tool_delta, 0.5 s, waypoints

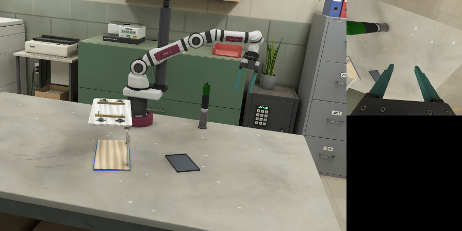R 374 427 1751, -14 96 -23, 99 15 2, 58. Camera 669, 3 32 95, 100 -9 0

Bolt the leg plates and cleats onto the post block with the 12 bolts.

R610446541527478556500
